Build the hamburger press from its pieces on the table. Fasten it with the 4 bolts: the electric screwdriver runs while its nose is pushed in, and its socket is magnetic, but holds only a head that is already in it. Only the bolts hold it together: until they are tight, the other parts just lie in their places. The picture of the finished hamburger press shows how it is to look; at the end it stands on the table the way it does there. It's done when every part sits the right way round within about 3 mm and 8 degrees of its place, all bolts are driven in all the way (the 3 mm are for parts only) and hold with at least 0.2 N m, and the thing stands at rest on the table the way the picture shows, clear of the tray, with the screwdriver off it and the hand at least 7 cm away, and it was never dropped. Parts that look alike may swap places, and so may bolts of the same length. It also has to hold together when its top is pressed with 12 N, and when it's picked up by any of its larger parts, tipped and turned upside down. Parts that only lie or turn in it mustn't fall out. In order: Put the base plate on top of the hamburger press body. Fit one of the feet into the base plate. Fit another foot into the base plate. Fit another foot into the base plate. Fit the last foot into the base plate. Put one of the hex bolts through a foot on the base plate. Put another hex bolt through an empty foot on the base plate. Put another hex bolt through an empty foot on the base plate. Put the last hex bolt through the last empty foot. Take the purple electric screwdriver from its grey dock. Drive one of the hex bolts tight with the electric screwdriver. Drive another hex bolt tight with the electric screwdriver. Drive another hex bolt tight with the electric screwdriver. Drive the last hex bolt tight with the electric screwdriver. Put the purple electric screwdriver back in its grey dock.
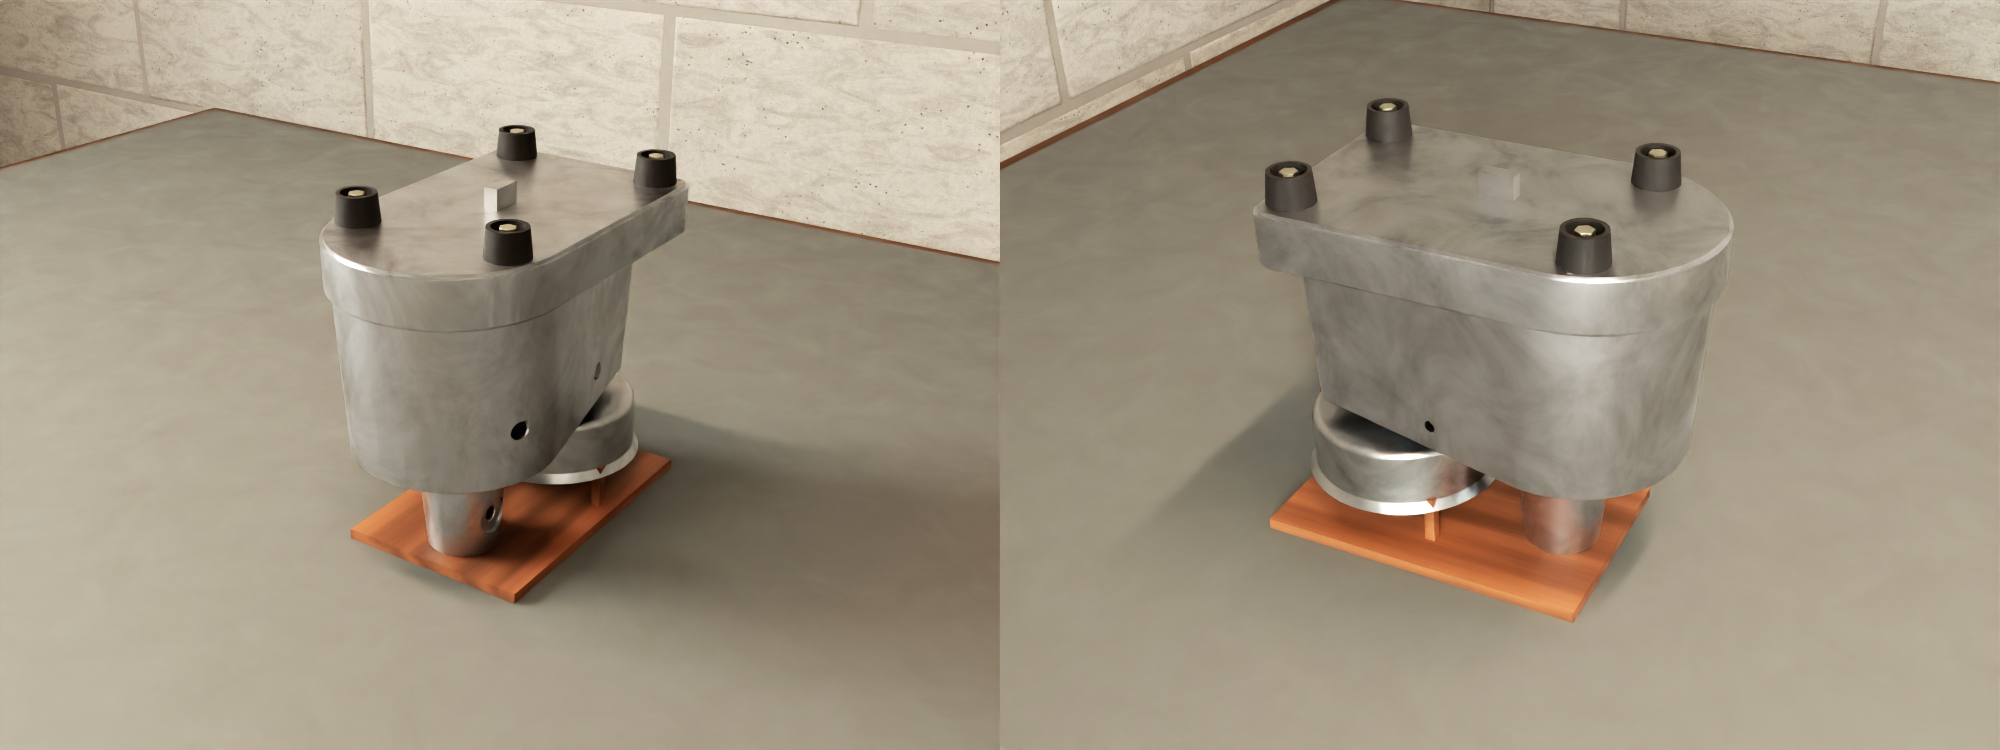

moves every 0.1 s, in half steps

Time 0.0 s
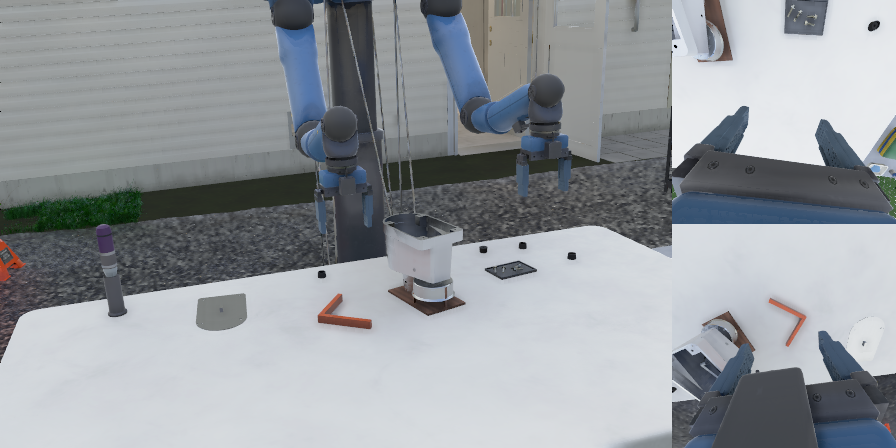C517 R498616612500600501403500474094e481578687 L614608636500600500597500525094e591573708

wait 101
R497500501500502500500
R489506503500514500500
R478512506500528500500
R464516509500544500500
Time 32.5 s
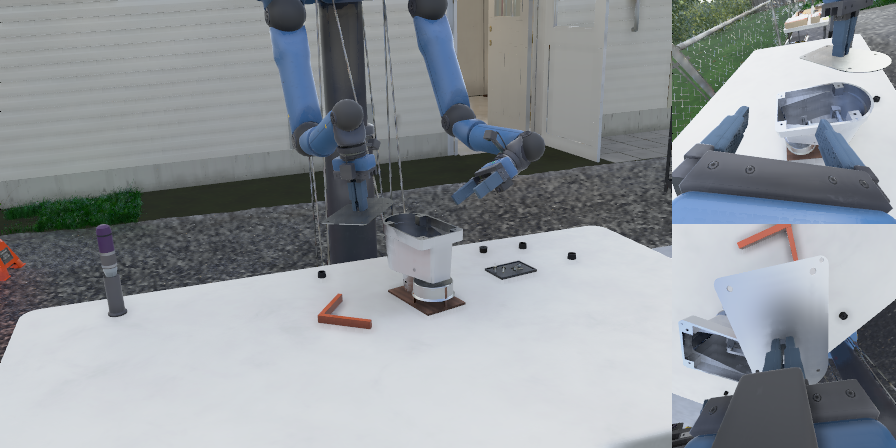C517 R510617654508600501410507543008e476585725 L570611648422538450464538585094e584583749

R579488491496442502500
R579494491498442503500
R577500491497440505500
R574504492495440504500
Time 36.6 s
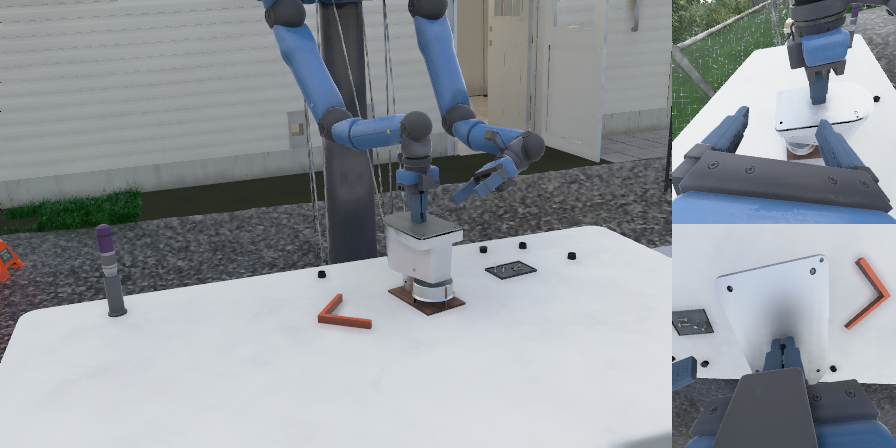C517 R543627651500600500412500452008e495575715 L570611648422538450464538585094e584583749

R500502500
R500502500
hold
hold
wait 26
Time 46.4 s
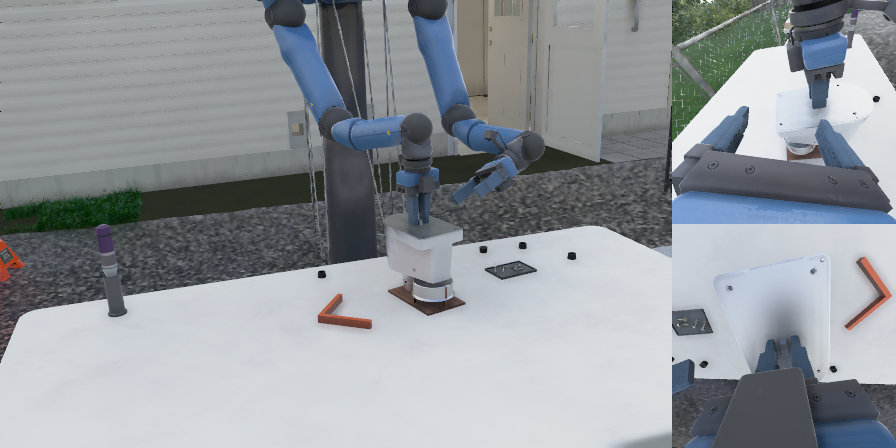C517 R543628651500600501412500452029e495575715 L570611648422538450464538585094e584583749

R500500500
hold
R499488502 L511498504
R499470502 L532494509
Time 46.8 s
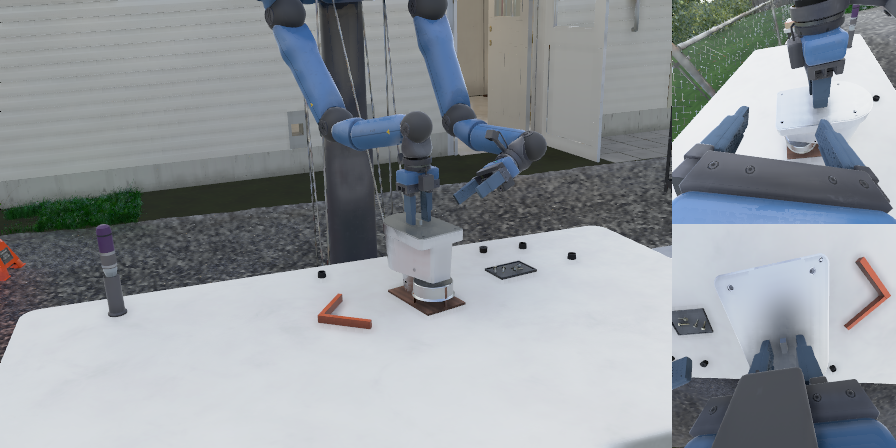C517 R543627651500600501412500452035e495575715 L571611648422538450464538585094e584583749

R495458504498500499508 L550492513
R486456508 L564490517
R467466520499504497500 L562490517
R441480538499506495500 L544494512
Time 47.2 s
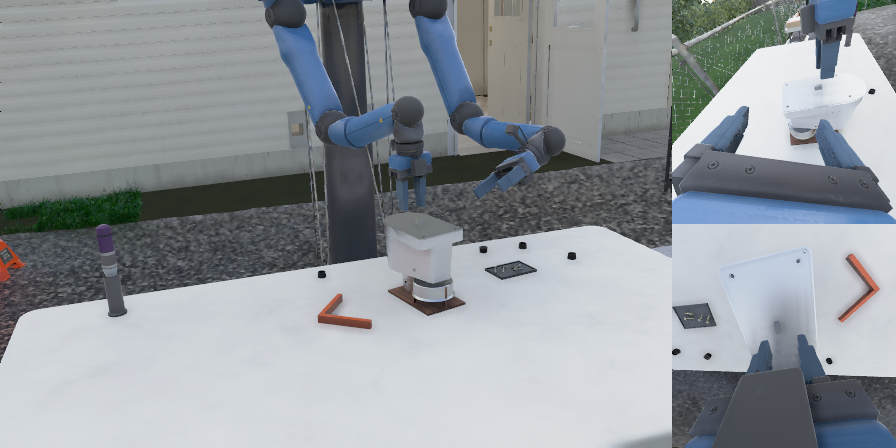C517 R538617654502600499412501453042e493577717 L586609652422538450464538585094e590581749

R422494550499508495500 L524496507
R415502555498510496500 L507496504
R415514555496510495500
R416526553496508495500
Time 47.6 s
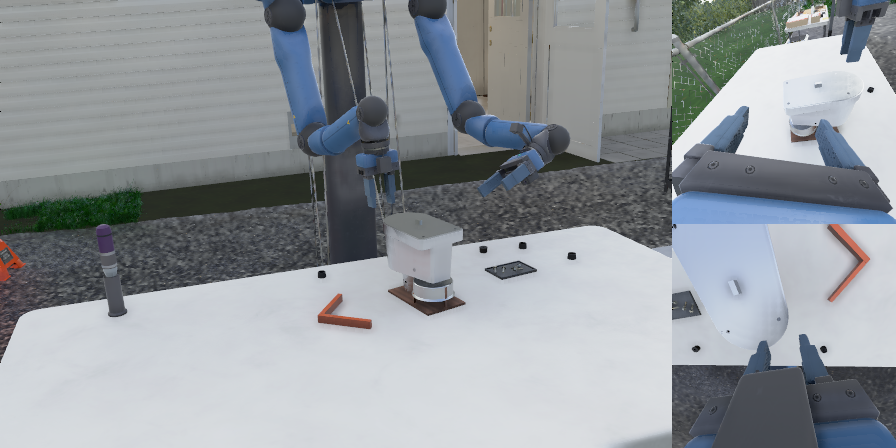C517 R519619666506600496409504459043e480587731 L587609652422538450464538585094e591581748

R420538550497508498500
R423548548496510500500
R429556547496510500500
R433562544495508501500
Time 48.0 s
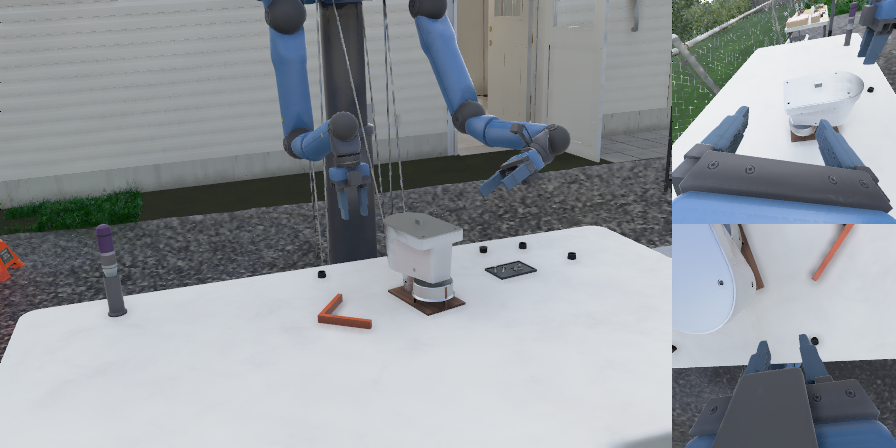C517 R503630676507599492406504466043e468592750 L588609652422538450464538585094e591581748

R436566542495508501500
R436566542495510501500
R436568539495510501500
R437568537493510500500
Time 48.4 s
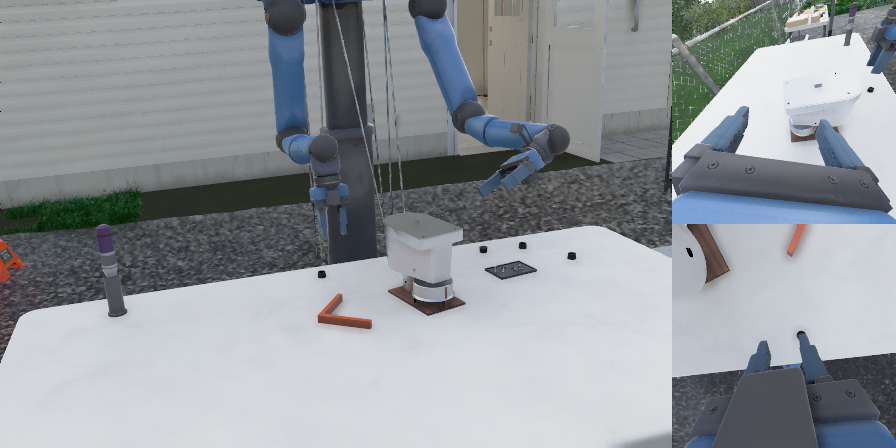C517 R490644684506599488404502472043e461592767 L587609652422538450464538585094e591581748

R443566534493510500500
R456564528495508501500
R474554517
R489540507
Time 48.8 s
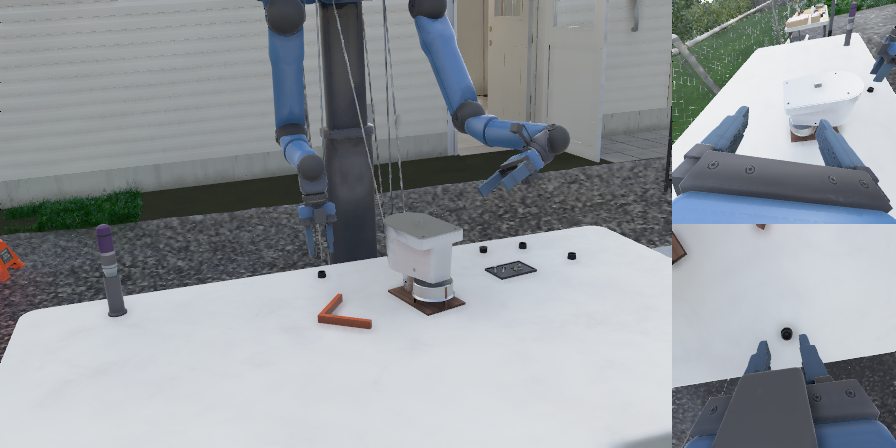C517 R480659690505599484403501477043e459591777 L587609652422538450464538585094e591581748

R497524501499500502500
R500510500
hold
hold
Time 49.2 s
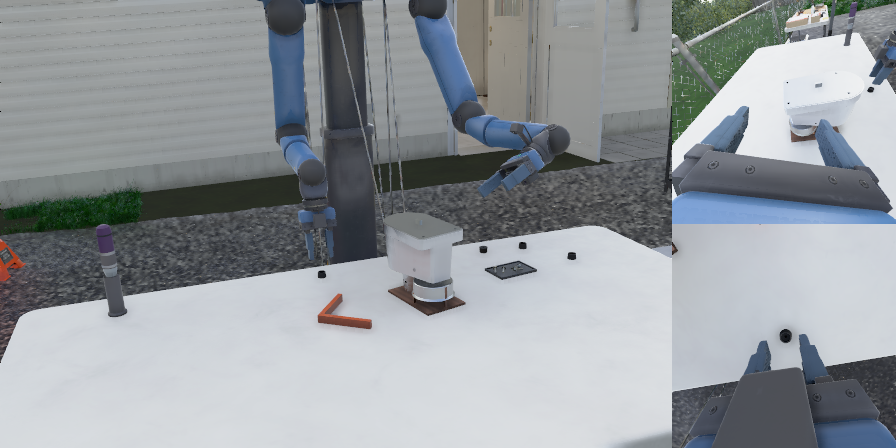C517 R480661690504599484403500477043e459591777 L587609652422538450464538585094e591581748

hold
hold
hold
hold
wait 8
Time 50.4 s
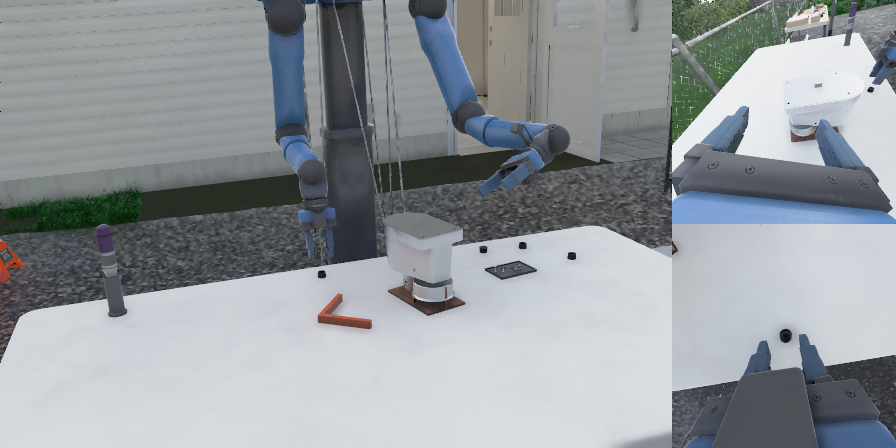C517 R480661690504599484403500477043e459591777 L587609652422538450464538585094e591581748

hold
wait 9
R499512502
R499530502
R499542502
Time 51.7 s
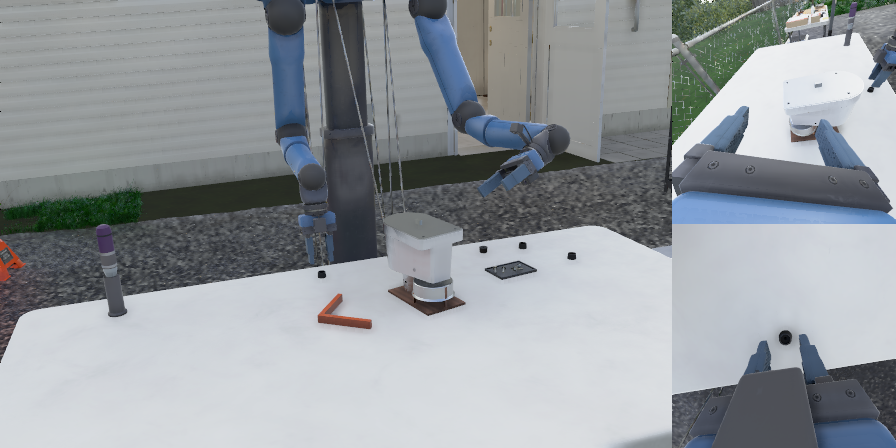C517 R480666690504599484403500477043e459591777 L587609652422538450464538585094e591581748

R499546502
R499538502
R499530502
R499518502
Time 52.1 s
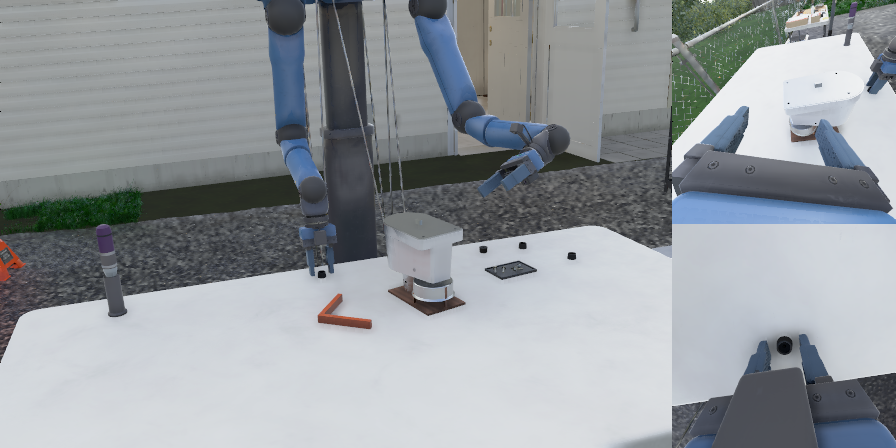C517 R480673690504599484403500477043e460591775 L587609652422538450464538585094e591581748

hold
hold
R500500500500500500460
R500500500500500500460
R500500500500500500460
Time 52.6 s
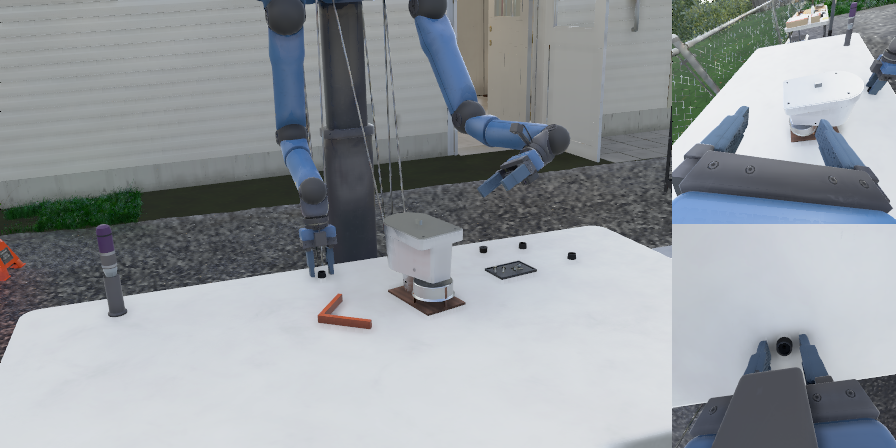C517 R480674690504599484403500477043e460591775 L587609652422538450464538585094e591581748

hold
R500498500500500500470
hold
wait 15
R500498500
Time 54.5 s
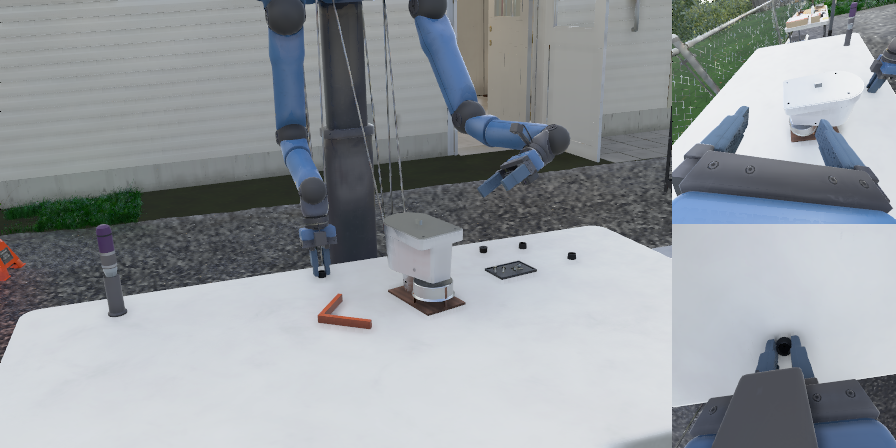C517 R480674690504599484403500477022e460591775 L587609652422538450464538585094e591581748

R500482500
R503462499
R512442491500498500500
R523430481500494500500
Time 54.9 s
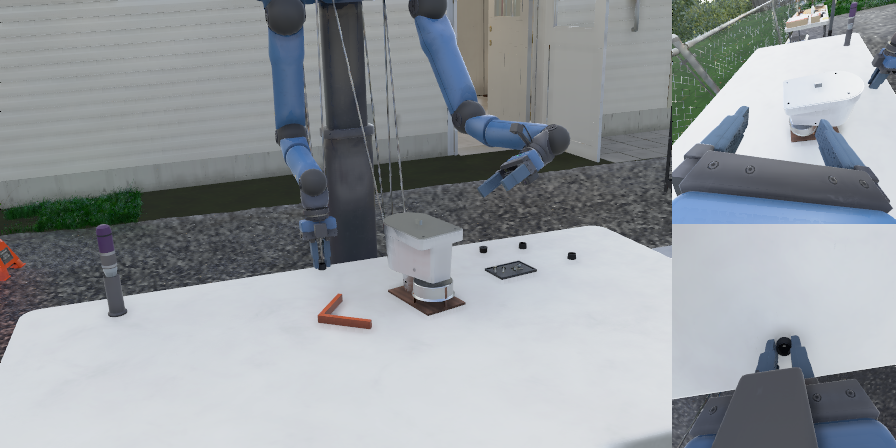C517 R481666690504599483403500476022e459591776 L587609652422538450464538585094e591581748

R536426470502492501500
R546424464502490501500
R548422461500488500500
R548422461501488498500
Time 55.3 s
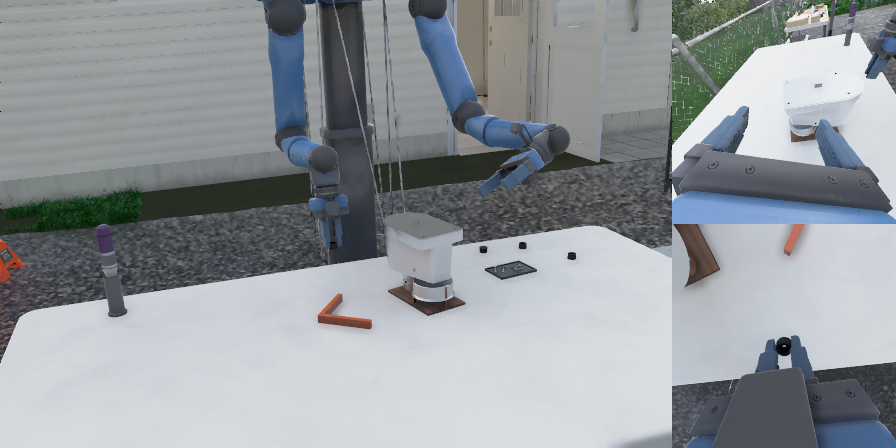C517 R490649682505599484405500469022e460592768 L587609652422538450464538585094e591581748

R550424462501490498500
R551426460500490500500
R554428459500490500500
R557430457500488500500
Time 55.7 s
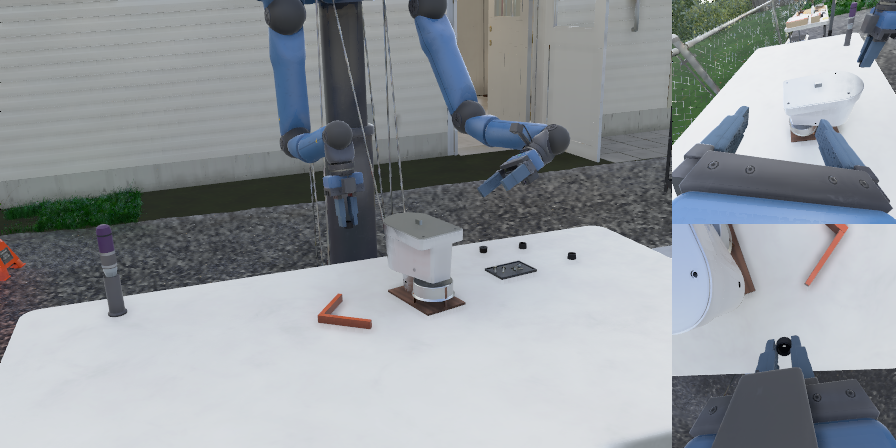C517 R502632674506599484408500461022e465592754 L587609652422538450464538585094e591581748

R560434456502488501500
R563440456502488501500
R568452454501488498500
R572468456499488497500
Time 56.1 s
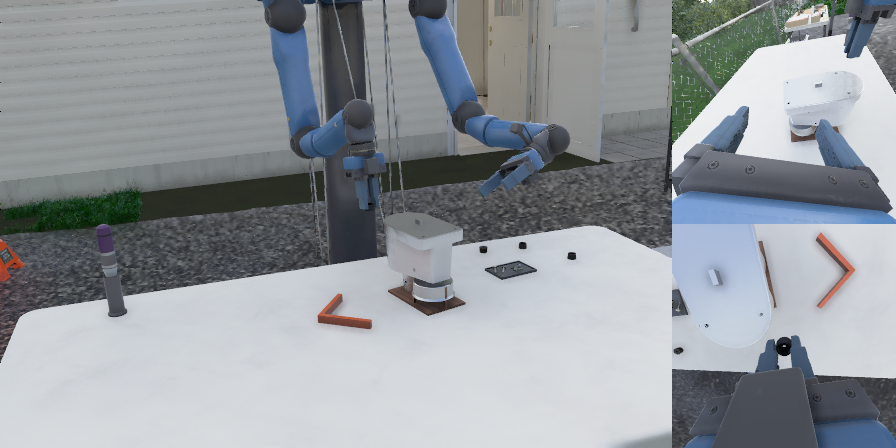C517 R516619664508599486412500453022e475589738 L587609652422538450464538585094e591581748

R561486463498488499500
R546502473498492499500
R524514486
R506520497
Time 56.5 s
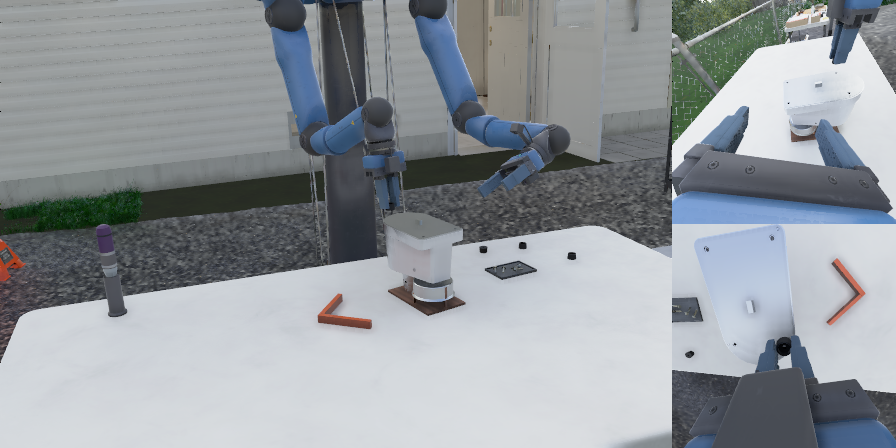C517 R526619658509599486415500448022e481586731 L588609652422538450464538585094e591581748

R499516502
R497504501500498500500
hold
R500500500
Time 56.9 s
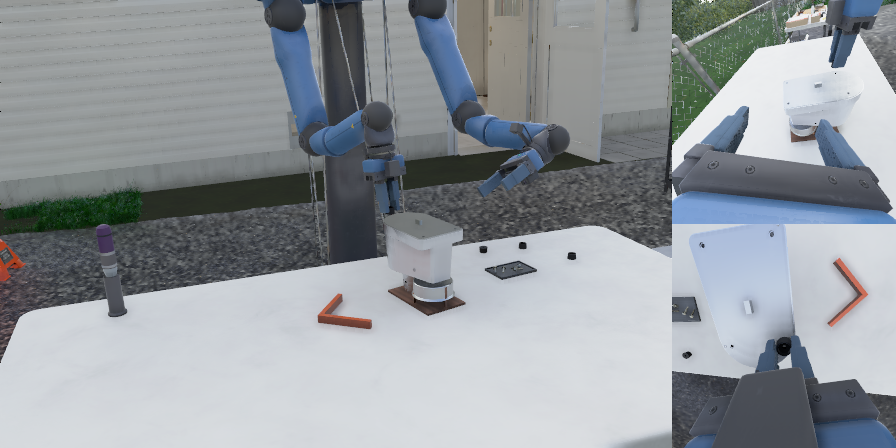C517 R526621658509599486415500447022e480587731 L587609652422538450464538585094e591581748

hold
hold
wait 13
R499500502
R498510503
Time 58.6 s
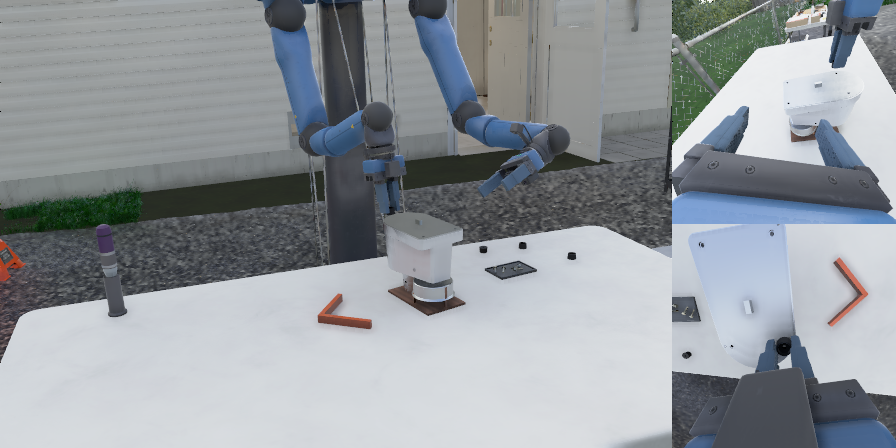C517 R526621658509599486415500447022e480587731 L587609652422538450464538585094e591581748

R497518505
R495518504
R496516502
R499512502
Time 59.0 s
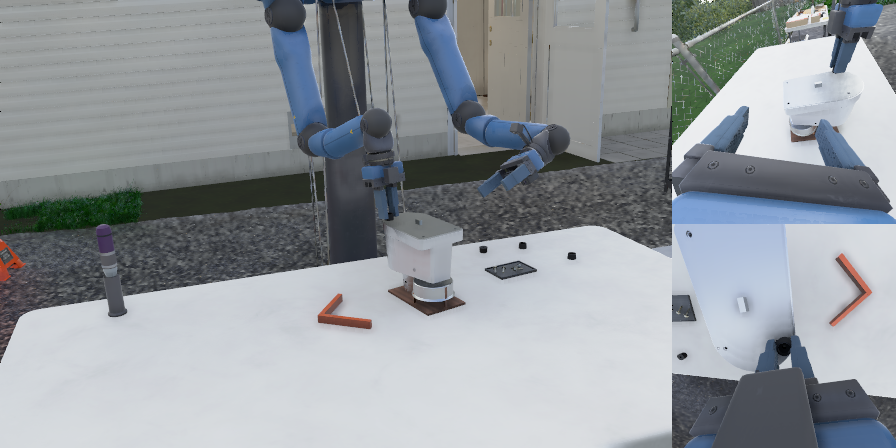C517 R525626659509599486415500447022e479587733 L587609652422538450464538585094e591581748

R500508500
R500504500
R499502502500500500515
hold
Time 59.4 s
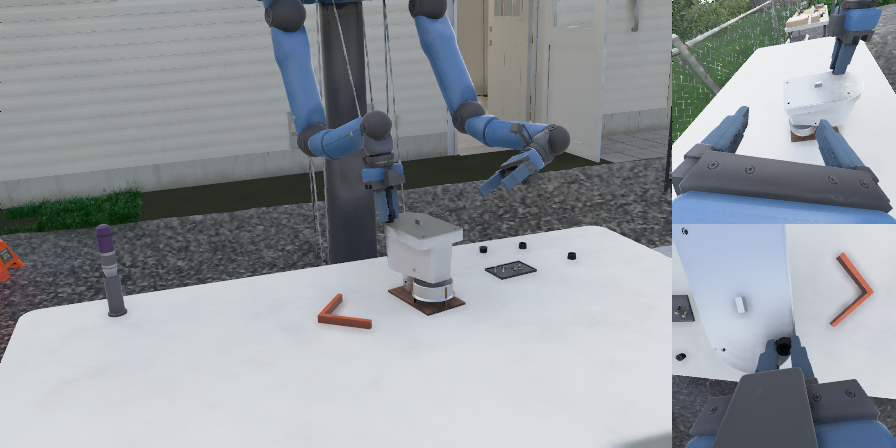C517 R525627659509599486415500447022e479588733 L587609652422538450464538585094e591581748

hold
hold
hold
hold
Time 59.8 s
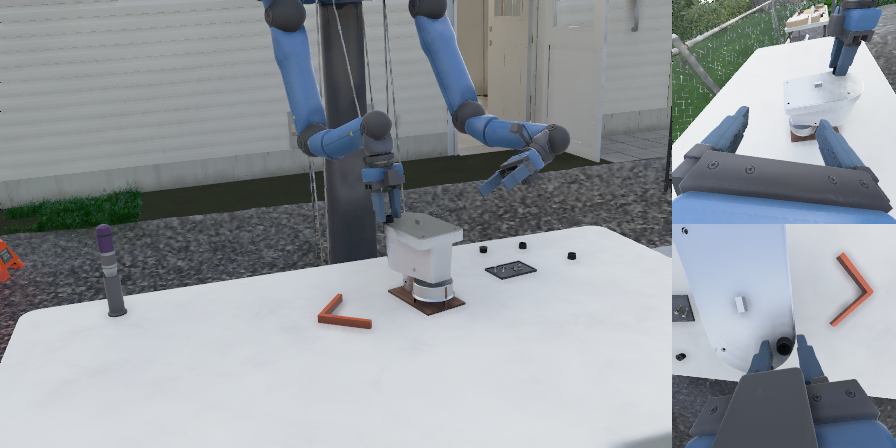C517 R525627659509599486415500447037e479588733 L587609652422538450464538585094e591581748

hold
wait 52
R500490500 L506504506500502496460
R500472500 L519516516500506488460
R497458498 L534528529501512478460
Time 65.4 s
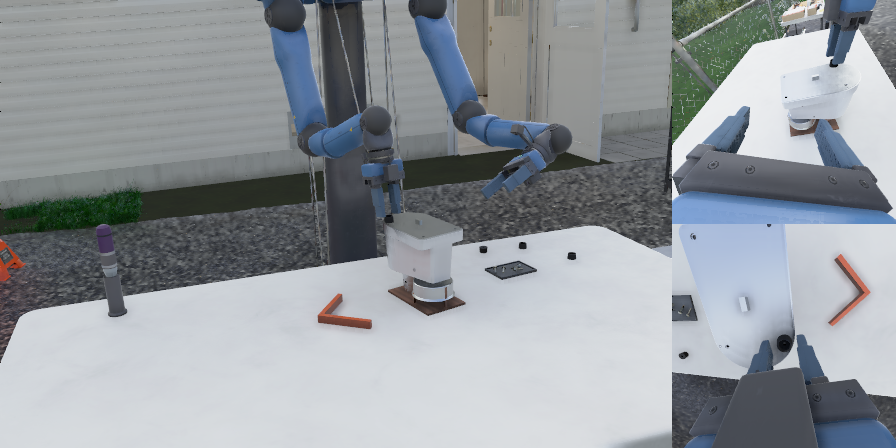C517 R525622659509599486415500447037e479587733 L590611655423543453470540587084e592581748

R488456497 L553540545501518466460
R469464494 L565548552501522459465
R441478486 L573554554502522457500
R417486480 L575554555502522457500
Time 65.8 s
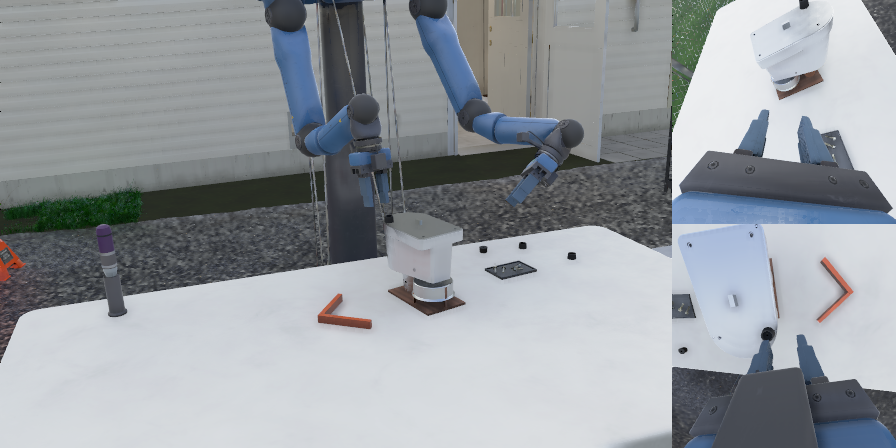C517 R516616656509599486415500447037e478587731 L605623666433566465497544590042e595580749

R405484477 L573552554503524455500
R407482476 L573552554503524455500
R420486479 L576554556503524455500
R437490482 L578554557504524454500
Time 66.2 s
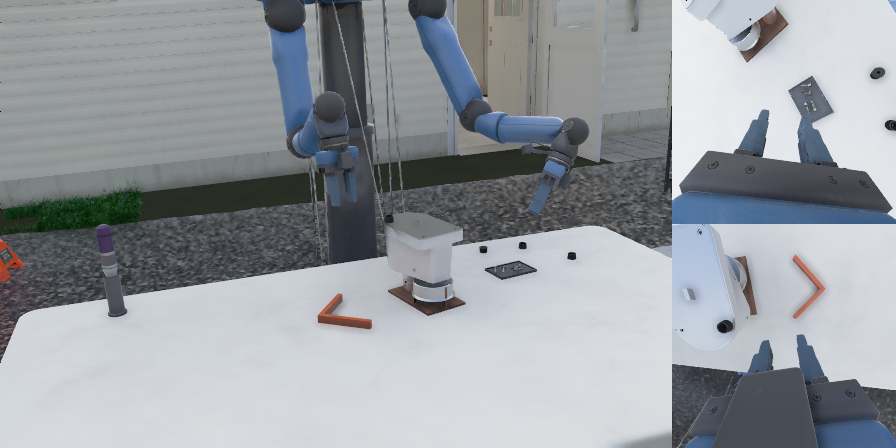C517 R496612651510599486415501447037e472587730 L622635679454586477528538588042e597580751

R456494488 L577554554502524453500
R475496495 L577554554502526453500
R489498498 L577554554504526454500
R498498499 L577552554504524454500
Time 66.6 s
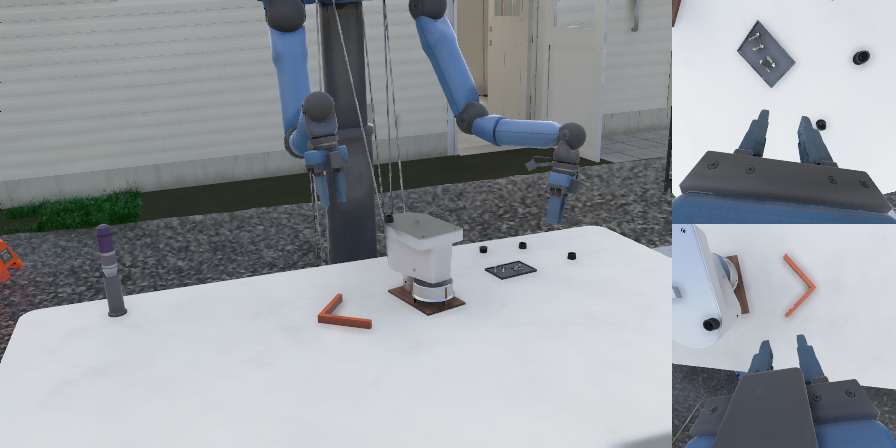C517 R492612650509599486415501447037e470587729 L637645689479597485552524582042e595583756

L577548551503526451500
L567544544501524454500
L549540531502518464500
L530536520502512476500
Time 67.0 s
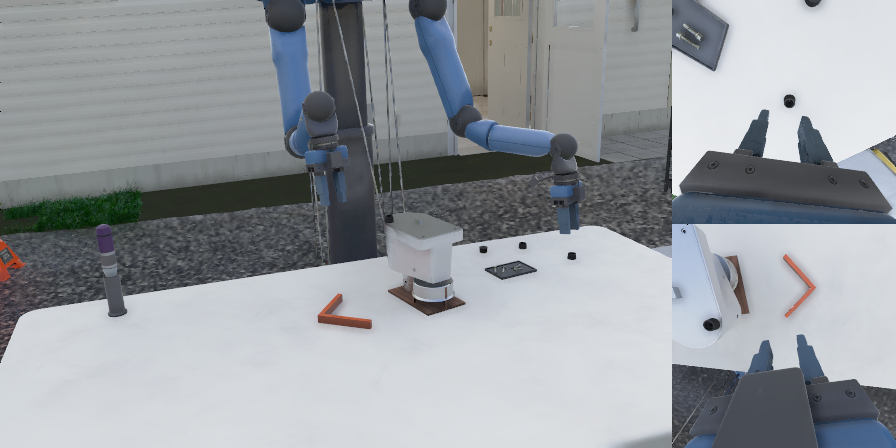C517 R492612650509599486415500447037e470587729 L652656700510599488571501571042e591586762

L512532507500506488500
L502524501
hold
hold
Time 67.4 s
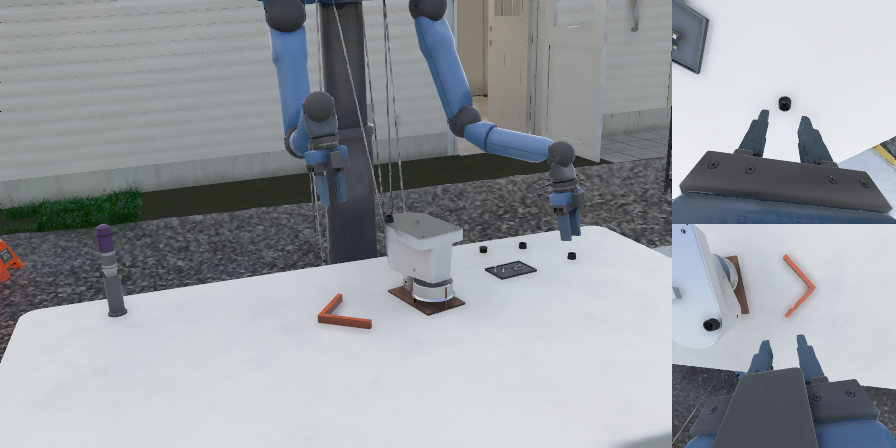C517 R492612650509599486415500447037e470587729 L653660700513598488572499570042e591586763

hold
hold
hold
L500500500
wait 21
L500506500
L503522499
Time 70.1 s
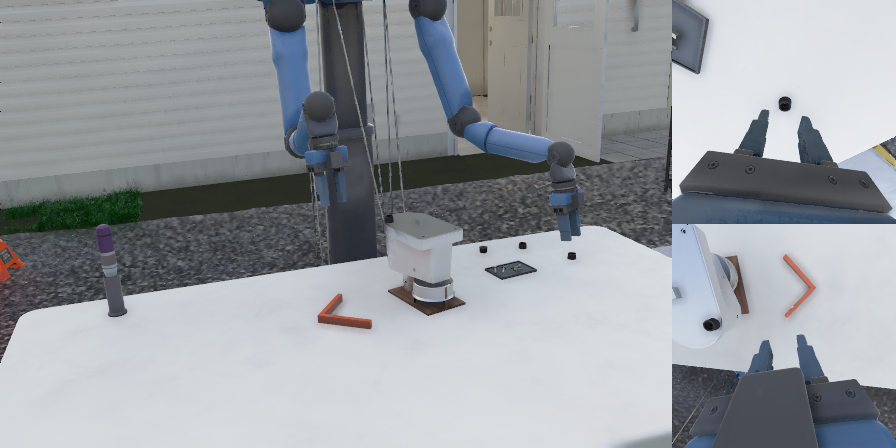C517 R492612650509599486415500447037e470587729 L653661700513598488572499570042e591586762

L505538499
L504546498
L503544499
L501534498
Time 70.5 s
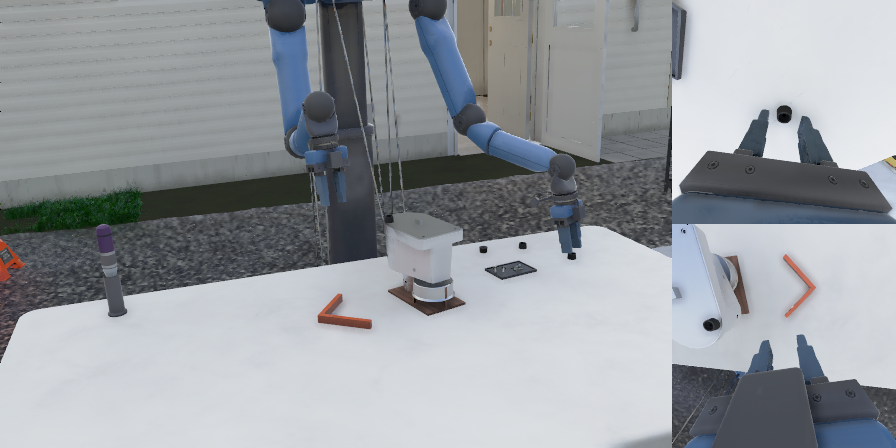C517 R492612650509599486415500447037e470587729 L654670700513598488572499570042e594584759

L500524500
L500510500
hold
L499500502500500500460
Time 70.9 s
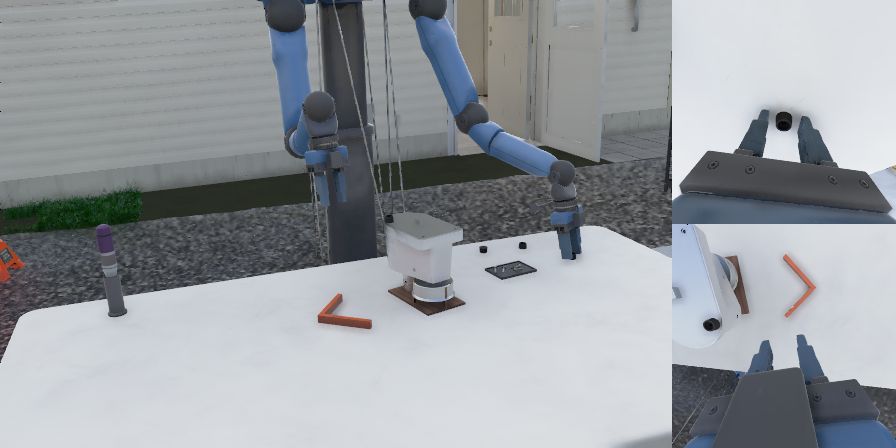C517 R492612650509599486415500447037e470587729 L654674700513598488572499570042e595584758

L500500500500500500460
L500500500500500500460
hold
L500500500500500500462
hold
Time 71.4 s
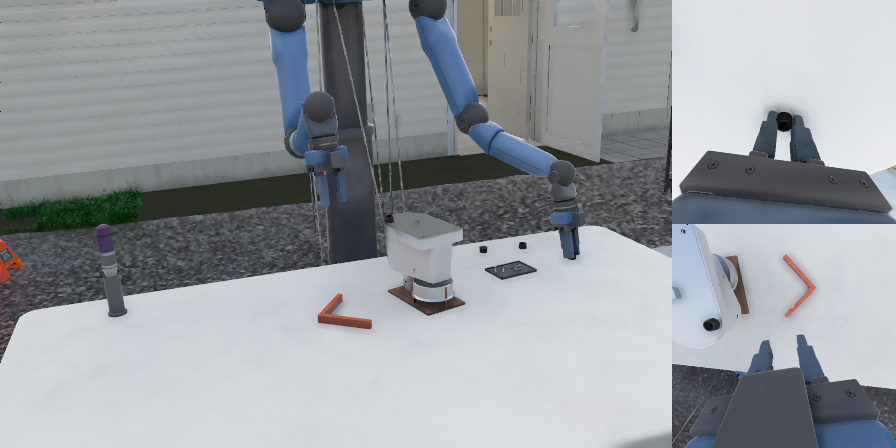C517 R492612650509599486415500447037e470587729 L654674700513598488572499570022e595584758

hold
hold
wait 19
L499492502
L499474502
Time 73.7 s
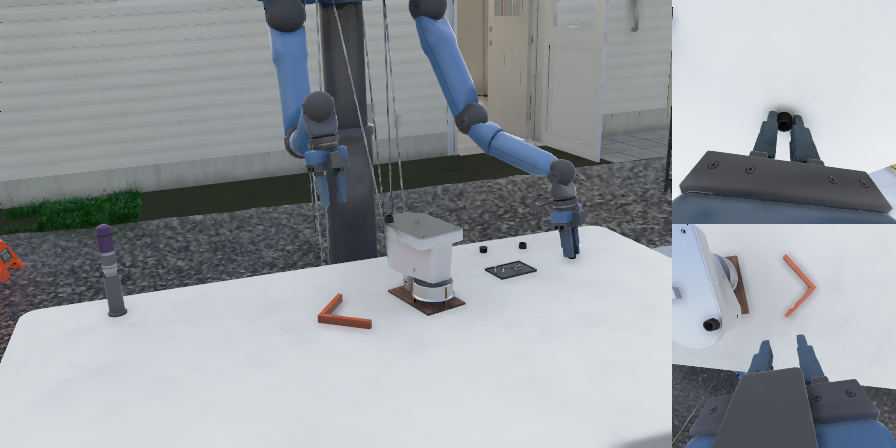C517 R492612650509599486415500447037e470587729 L654672700513598488572499570021e595584758

L493460496500502500500
L481450484500506500500
L464448474500510500500
L445448463500516500500
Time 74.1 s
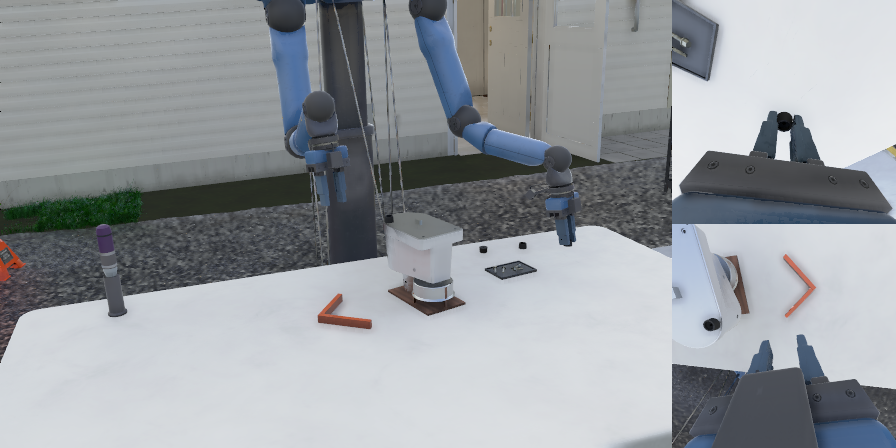C517 R492612650509599486415500447037e470587729 L648661695513598487576499565022e590586761

L431450455499520502500
L430448450499518502500
L431446451499518502500
L430446453500518500500
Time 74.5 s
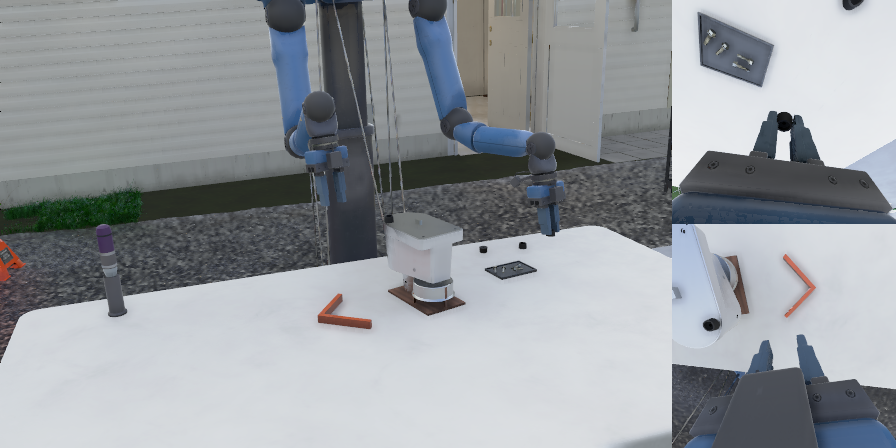C517 R492612650509599486415500447037e470587729 L632649685510598485585499553022e584587761

L430446453502518501500
L431448451501518503500
L431448448499516502500
L430450450499516502500
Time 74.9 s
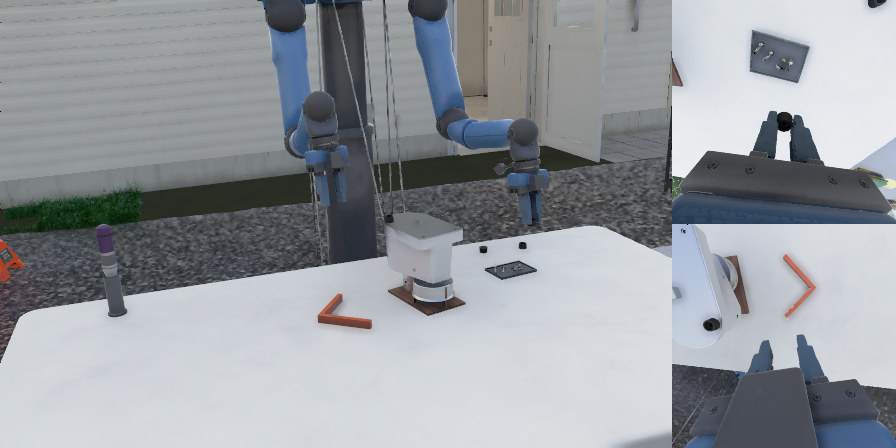C517 R492612650509599486415500447037e470587729 L617638673508598484591500542021e581586756

L430452450500518500500
L428452449500518500500
L428454449499518502500
L428454449499518502500
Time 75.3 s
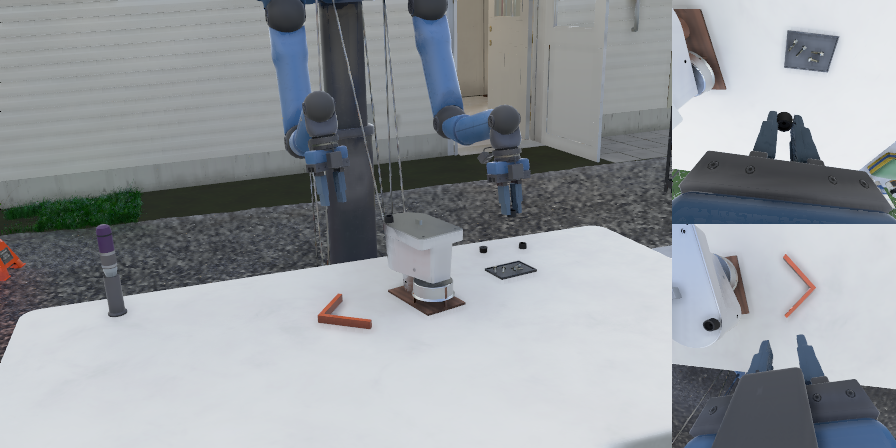C517 R492612650509599486415500447037e470587729 L601627662505598483596500529021e578584749

L425456450500518500500
L422460450502518501500
L421464449501518503500
L420468447499520502500
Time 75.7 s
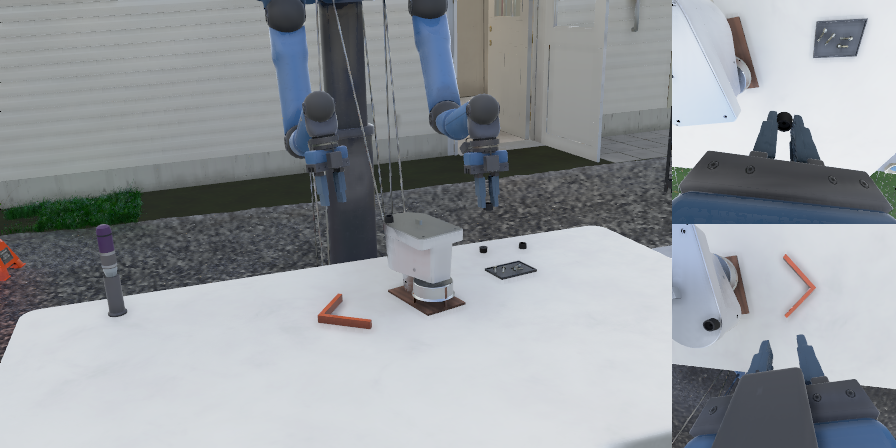C517 R492612650509599486415500447037e470587729 L583619650502598483599500515021e574579738

L420476447500520500500
L422484448500520500500
L429494452498520499500
L441506461498516499500
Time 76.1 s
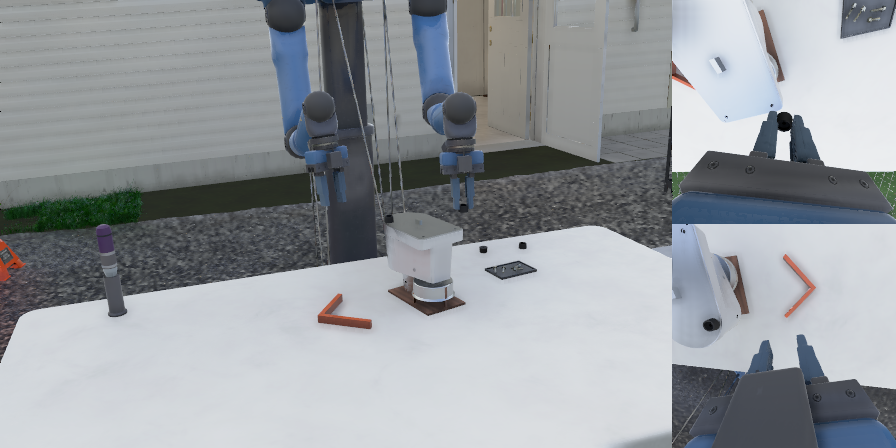C517 R492612650509599486415500447037e470587729 L568616640501598483600499501021e568572728

L460514474500510500500
L481522489500506500500
L497520498
L501512503
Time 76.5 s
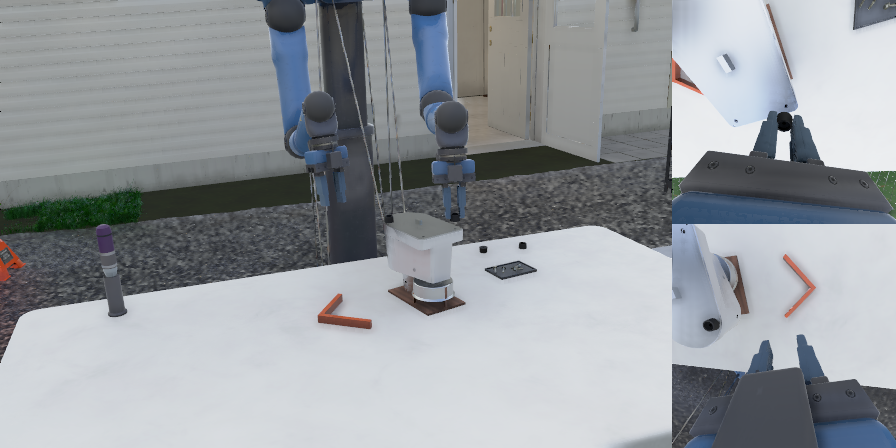C517 R492612650509599486415500447037e470587729 L563621636500599483600499496021e565569725

L502502501
hold
hold
hold
hold
